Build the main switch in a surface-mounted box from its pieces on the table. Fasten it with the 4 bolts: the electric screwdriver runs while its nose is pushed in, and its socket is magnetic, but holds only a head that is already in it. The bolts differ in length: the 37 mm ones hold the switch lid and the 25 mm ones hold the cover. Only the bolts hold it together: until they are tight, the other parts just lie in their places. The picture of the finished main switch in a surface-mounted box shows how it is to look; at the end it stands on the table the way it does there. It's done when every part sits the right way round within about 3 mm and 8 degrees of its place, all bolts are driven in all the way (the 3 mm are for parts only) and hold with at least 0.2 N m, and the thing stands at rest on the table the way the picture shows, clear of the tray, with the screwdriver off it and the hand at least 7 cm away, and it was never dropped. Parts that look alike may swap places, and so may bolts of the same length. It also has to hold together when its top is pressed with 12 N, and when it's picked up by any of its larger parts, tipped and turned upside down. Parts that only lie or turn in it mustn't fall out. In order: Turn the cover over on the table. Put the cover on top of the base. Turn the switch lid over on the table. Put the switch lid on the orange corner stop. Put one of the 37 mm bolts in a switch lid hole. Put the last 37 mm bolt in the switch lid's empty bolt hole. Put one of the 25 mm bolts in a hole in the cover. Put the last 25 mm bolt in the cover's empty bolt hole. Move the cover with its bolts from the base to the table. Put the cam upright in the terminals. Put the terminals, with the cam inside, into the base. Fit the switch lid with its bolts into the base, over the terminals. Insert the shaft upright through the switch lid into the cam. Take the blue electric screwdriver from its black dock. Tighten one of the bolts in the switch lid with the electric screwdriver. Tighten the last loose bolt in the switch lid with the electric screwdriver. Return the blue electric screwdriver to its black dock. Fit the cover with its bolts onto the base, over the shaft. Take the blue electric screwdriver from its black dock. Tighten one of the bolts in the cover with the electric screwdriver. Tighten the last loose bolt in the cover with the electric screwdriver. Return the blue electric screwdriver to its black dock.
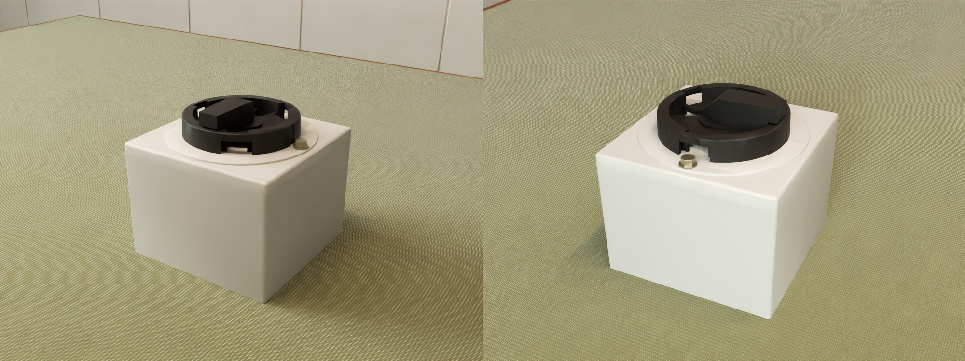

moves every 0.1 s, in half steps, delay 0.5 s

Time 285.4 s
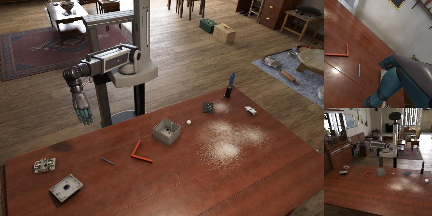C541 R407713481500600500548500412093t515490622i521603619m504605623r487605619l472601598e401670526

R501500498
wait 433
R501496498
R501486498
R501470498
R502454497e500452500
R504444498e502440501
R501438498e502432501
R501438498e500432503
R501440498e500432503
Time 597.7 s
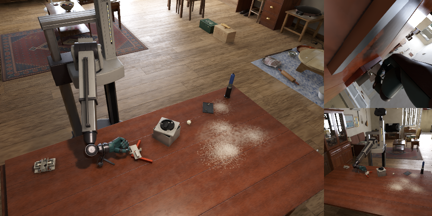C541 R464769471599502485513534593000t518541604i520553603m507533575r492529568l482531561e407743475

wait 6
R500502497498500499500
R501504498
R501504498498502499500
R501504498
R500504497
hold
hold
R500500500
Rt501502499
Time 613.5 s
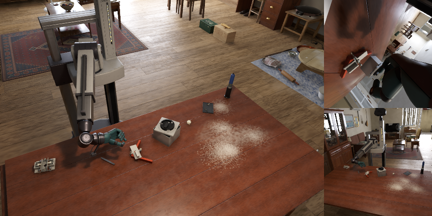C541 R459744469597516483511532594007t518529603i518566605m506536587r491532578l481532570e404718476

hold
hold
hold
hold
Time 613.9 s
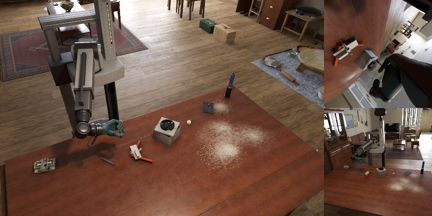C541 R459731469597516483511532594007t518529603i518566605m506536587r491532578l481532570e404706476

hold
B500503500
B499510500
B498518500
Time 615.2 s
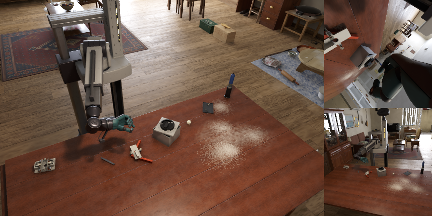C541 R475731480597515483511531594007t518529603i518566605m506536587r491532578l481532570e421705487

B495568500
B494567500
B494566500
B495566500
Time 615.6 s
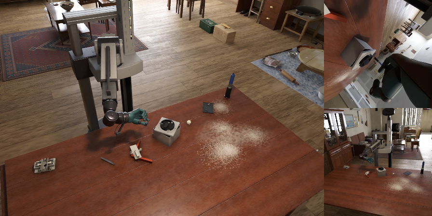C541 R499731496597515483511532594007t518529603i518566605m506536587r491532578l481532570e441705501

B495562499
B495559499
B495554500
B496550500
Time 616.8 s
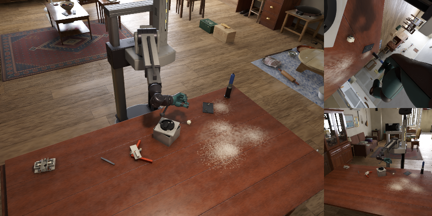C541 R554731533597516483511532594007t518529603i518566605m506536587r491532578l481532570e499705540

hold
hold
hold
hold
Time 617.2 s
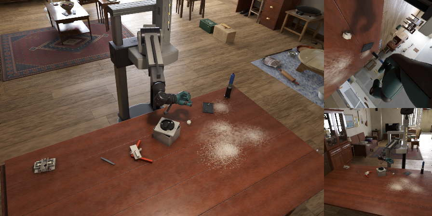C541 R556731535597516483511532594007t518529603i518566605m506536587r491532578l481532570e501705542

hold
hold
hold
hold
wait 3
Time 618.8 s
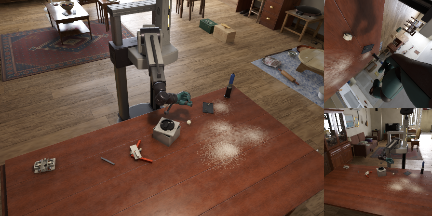C541 R558734537596523487504538593007t518529603i518566605m506536587r491532578l481532570e504704543

R523520526481480526500t500503500i500497499
R522520528481478526500i500496498m500500499l501500500
R522520528481478526500t500507497i501492496m500498496r500499496l501500497
R523520526481478526500t501511495i502489494l502499496
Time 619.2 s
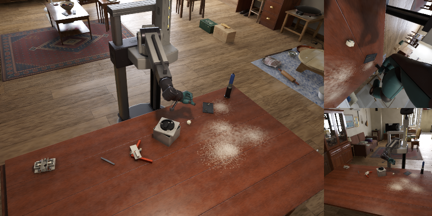C541 R562738543592538495485548587007t518529603i518566605m506536587r491532578l481532570e515698547

R523520526481476526500t501509496i502492496m500498496r500499496
R521520525481476523500t500496503i499505503m500501503r500500502l500501502
R521522525482476522500m500501503l500501502
R523522526481476523500
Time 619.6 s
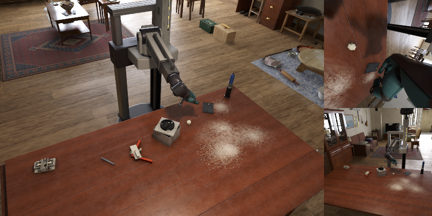C541 R567743549584554502463555575001t518532603i518562603m506536586r491531577l482532569e527695552

R523522526481474523500m500501502l500501502
R521520525482474522500
R521520525482474522500
R521520525480474520500
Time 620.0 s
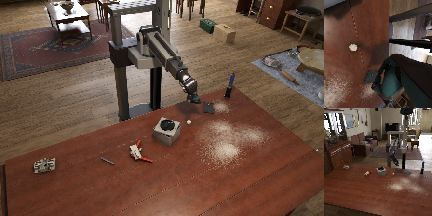C541 R571749556571570507439556557000t518534603i519562604m506535586r491531577l482532568e539693559

R521520525480474520500l500500501
R521520525482474519500
R521520525483474520500
R520520527483474520500l500500501
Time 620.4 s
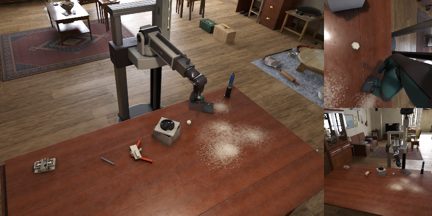C541 R576754562557581509422551535003t518532604i518564605m507536587r491531578l482533569e552694568

R520520527482472519500
R520520527482472519500
R521520525482472519500
R521520525483472517500
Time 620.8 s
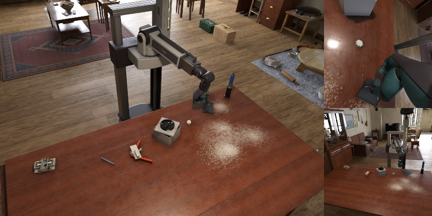C541 R580758567543590507410542513003t518532604i518564605m507536587r491531578l482532570e564696579

R521520525483472517500
R520520524483472517500
R516518522484474515500
R513514517488480513500
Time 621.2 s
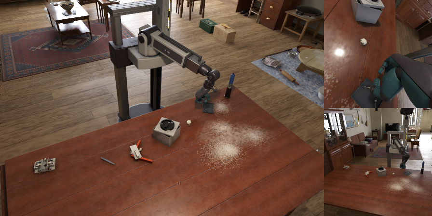C541 R583762573531595503406532491003t518532604i518564605m507536587r491531578l482532570e573701591

R507510510491488509500
hold
hold
hold
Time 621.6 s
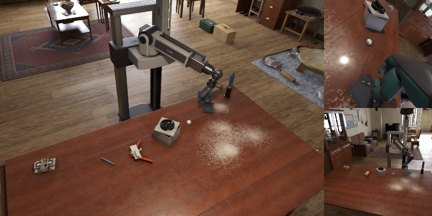C541 R587766578520598496407517469003t518532604i518564605m507536587r491531578l482532570e581706603

hold
hold
hold
hold
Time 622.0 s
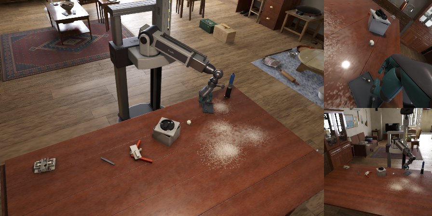C541 R588768579516598493408512463003t518532604i518564605m507536587r491531578l482532570e582709607

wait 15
R501506496
R504516491
R509530487502498501500
R513542482
R511546481
R508538486t500501500
R503528492t500502499i500499499
R500520497t500504498i501496498m500499497r500500498l501500499
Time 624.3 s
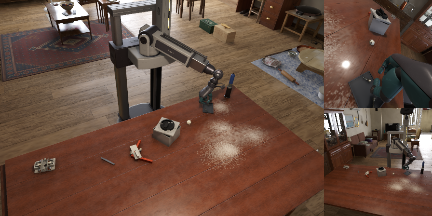C541 R589771578516599493408512463003t518532604i518564605m507536587r491531578l482532570e584711606

R498512499t500506497i501494497m500498496r500499496l502499496
Rt500506498i501494498m500498496
Rt499498502i499502502m500501502r500500501l500500502
Rm500501503l500501502
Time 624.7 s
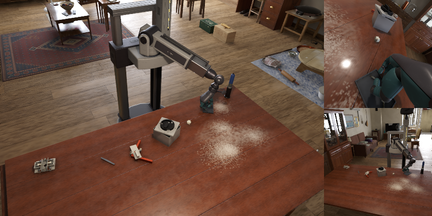C541 R591779576516599494408512462002t518533604i518563604m507536587r491531578l482532570e586718603

Rt500495502i499504502
Rm500501501l500501502
hold
R500502497
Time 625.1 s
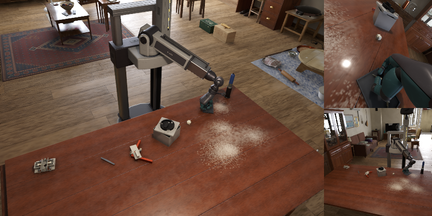C541 R591781576516599494408512462000t518538602i519558602m507534583r492530575l483531567e586720603

R500504497
R497506498
R498506499
R500508497
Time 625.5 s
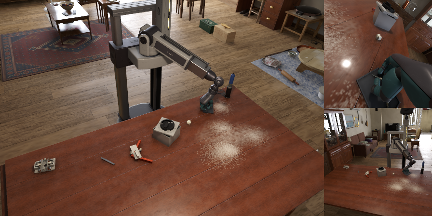C541 R591781576516599494408512462001t518533604i518562605m507536586r491531578l482532570e586720603

R500508497
R500508497
R500500497
R501498498
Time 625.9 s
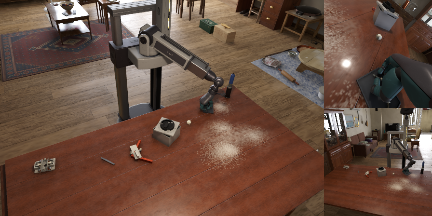C541 R591782576516599494408512462001t518533604i518562605m507536586r491531578l482532570e586721603

Ri500501501
hold
hold
hold
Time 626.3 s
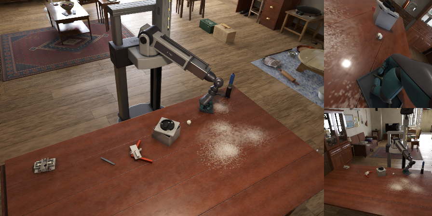C541 R591783575516599493408512462000t518533604i519561604m507536586r491531578l482532570e586722603

hold
Rt500502500i500499500
Rt500503500i499500500
Rt500503499i500497499m500500499r500500498l501500500
Rt500505498i501495498m500498496r500499496l501499496
Rt500505497i501494497m500498496
Rt500505497i501495497m500498496r500499496l502499496
Rt501504498i501496498m500498496r500499496l502500496
Rt499497502i499503502m500501503r500501503l500500504
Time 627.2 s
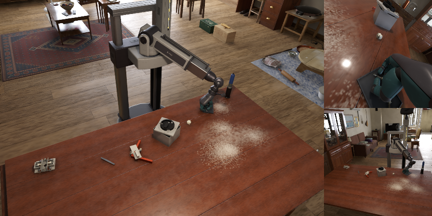C541 R591783575516599494408512462000t518535604i518561604m507536586r491531578l482532570e586721603

R498502499t499496503i499503503m499503505r500501503l500500504
Rt499496503i499504503l499500504
Rt500499501i500501501m500501503r500501501l499501502
Rm500500501
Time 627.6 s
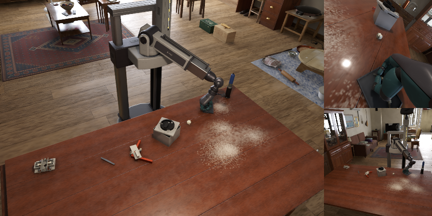C541 R591783575516599494408512462000t518540601i520556601m507534582r492530574l483531566e586721603

Rl500501502
hold
Rt500501500i500499500
Rt500504500i500496499
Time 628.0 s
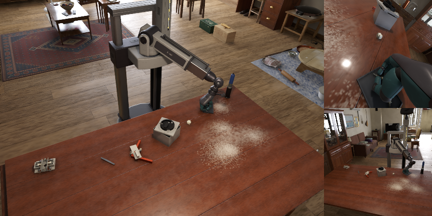C541 R591783576516599494408512462000t517537604i519558604m506536586r492531577l482531568e586722603

hold
Rt500504500i501495499
R500502497t500498500i500499500
Rt501501498i501497498m500500499r500499498l500500499
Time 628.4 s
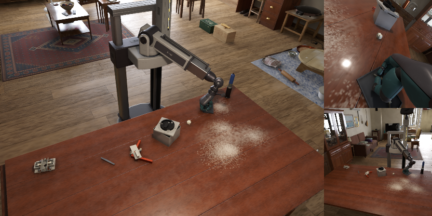C541 R591783576516599494408512462000t518538604i519558604m506536587r492532578l482532570e586722603

Rt501502497m500499496r500499496l501500497
Rt501504498i501497498m500498496l501499496
Rm500498496r500499496l501499496
Rt500503499m500498496r500499496l501499497
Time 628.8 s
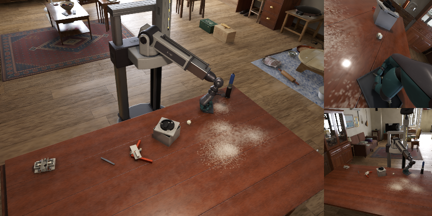C541 R591783576516599494408512462000t517540604i520555603m506536587r492532578l482532570e586722603

Rm500499496r500499496l501500497
Rt500503499r500499496
Rm500500497r500499496
hold
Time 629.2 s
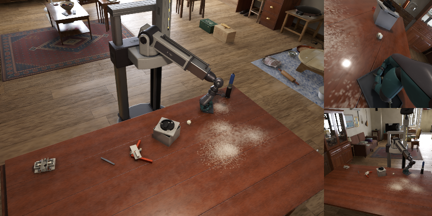C541 R591783576516599494408512462000t518540603i520554602m506535583r492531575l483531567e586722603

hold
hold
hold
hold
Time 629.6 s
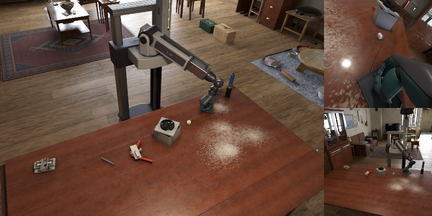C541 R591783575516599494408512462000t518540603i520553602m506533579r492530571l483531563e586722603

Rt501504498
hold
hold
hold
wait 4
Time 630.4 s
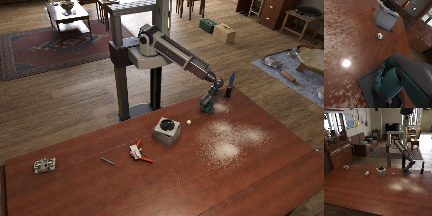C541 R591783575516599494408512462000t518541603i520553602m506533577r492529570l483531562e586722603

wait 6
R500498500m500500499r500500497l501500500
R500494500i500498500m501500498l501500499
R500488497m501499497r500500497
R500478497r500500497l500500499
R500468497r499500497
R498462499
R498466499
R500478497
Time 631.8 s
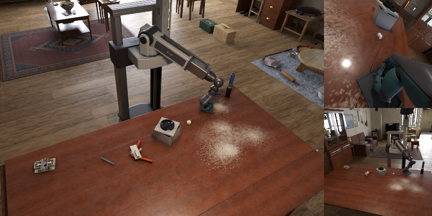C541 R591782576516599494408512462000t518541603i520554603m507533576r492529569l483531561e586720603

R500490497
Rr500500499l501500501
hold
Rm500501501
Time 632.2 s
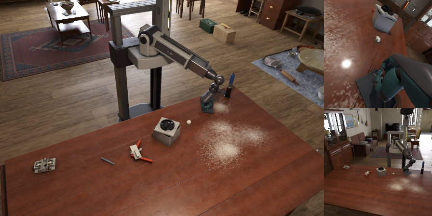C541 R591775576516599494408512462000t518541603i520554603m507532574r492529567l483531560e586714603

hold
hold
hold
hold
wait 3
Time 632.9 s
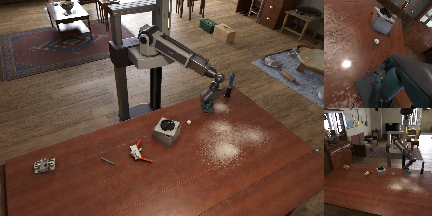C541 R591773576516599494408512462000t518541603i520554603m507533575r492529567l483531560e586713603

hold
Rt500502499
Ri500497498
Rl501500502
hold
Rt500503498r500500499
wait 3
